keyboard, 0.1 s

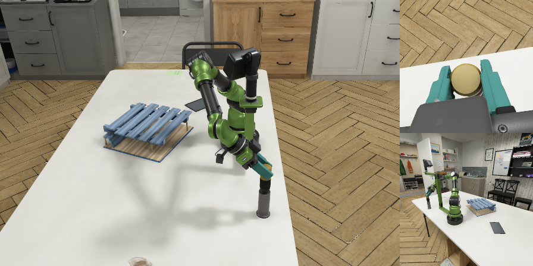R 191 785 1043, 71 71 -5, -7 0 -100, 36. Camera 971, -2 52 85, 100 3 0

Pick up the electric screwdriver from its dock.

> r5 x36
